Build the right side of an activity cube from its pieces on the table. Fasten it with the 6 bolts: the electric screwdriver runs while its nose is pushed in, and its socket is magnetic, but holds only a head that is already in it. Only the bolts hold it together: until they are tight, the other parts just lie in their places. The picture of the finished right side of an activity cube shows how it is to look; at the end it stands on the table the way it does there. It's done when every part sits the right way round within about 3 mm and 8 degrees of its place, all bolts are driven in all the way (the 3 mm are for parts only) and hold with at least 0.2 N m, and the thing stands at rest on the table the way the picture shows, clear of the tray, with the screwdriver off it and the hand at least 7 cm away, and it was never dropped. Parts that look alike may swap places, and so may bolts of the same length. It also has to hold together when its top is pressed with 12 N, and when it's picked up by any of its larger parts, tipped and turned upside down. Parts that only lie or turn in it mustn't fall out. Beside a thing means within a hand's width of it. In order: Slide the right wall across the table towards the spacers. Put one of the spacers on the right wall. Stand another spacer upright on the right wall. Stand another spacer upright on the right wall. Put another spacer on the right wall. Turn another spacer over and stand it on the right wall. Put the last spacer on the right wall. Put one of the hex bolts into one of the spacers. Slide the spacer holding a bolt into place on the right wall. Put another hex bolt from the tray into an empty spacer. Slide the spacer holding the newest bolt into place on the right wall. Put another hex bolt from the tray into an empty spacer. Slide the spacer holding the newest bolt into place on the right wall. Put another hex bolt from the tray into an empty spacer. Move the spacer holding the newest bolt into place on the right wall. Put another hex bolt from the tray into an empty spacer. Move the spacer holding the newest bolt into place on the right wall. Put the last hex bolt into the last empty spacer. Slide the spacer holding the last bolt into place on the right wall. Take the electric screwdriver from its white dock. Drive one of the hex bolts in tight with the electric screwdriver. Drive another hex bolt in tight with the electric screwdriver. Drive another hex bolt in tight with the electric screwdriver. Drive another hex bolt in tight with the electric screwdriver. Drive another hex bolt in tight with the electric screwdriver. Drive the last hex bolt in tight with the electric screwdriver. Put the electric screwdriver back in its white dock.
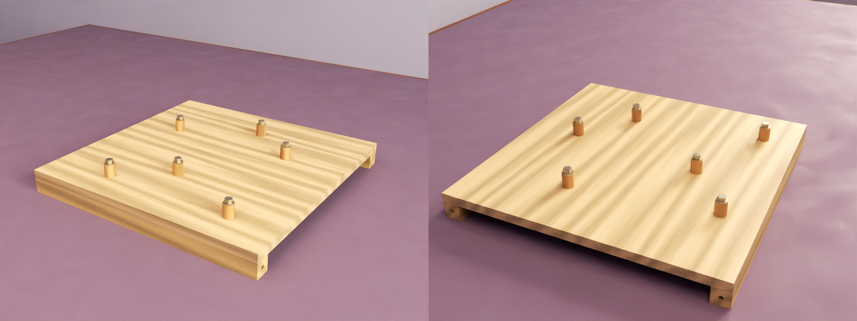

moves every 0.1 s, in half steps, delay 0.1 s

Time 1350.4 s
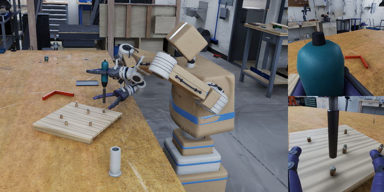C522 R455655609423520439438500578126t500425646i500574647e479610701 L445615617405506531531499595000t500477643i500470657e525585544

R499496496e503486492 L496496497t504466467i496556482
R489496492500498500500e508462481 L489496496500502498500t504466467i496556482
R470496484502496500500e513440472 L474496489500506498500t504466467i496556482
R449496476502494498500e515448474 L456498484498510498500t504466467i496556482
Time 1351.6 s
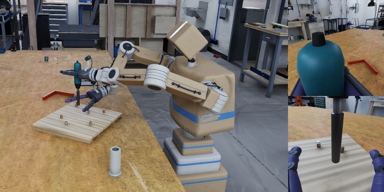C522 R420655594433521429427500569126t500425646i500574647e480606691 L412615606414507551551498586000t500477643i500470657e519599541

R447498478500494500500 L452494483500510500500t504466467i496556482
R466498486500496500500 L470496488500506500500t504466467i496556482
R483496493 L487496494500504500500t504466467i496556482
R494496497500498500500 Lt504466467i496556482
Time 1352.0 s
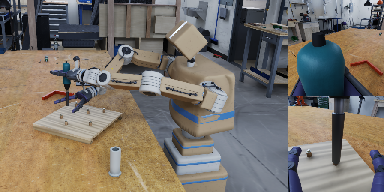C522 R412655590436521426425500566126t500425646i500574647e479610687 L403615604418507556556498583000t500477643i500470657e515606547

Lt504466467i496556482
Lt504466467i496556482
Lt504466467i496556482
Lt504466467i496556482
Lt504466467i496556482
Lt504466467i496556482
Lt504466467i496556482
Lt504466467i496556482 B499498500
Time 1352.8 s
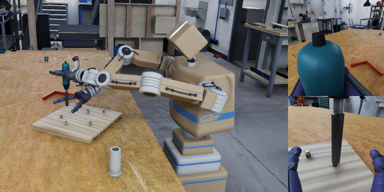C522 R411655590436521426424500566126t500425646i500574647e479610687 L403615604418507556556498583000t500477643i500470657e515606547

Lt504466467i496556482 B496489500
Lt504466467i496556482 B491474499
Lt504466467i496556482 B486460499
Lt504466467i496556482 B483453499
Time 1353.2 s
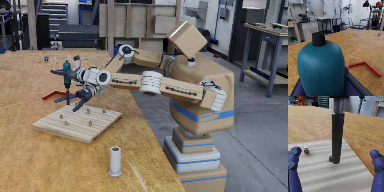C522 R412655600436521426425500566126t500425646i500574647e480610697 L404615614418507557557498582000t500477643i500470657e516606557

L504496503t504466467i496556482 B482452499
Lt504466467i496556482 B485459499
Lt504466467i496556482 B489470499
Lt504466467i496556482
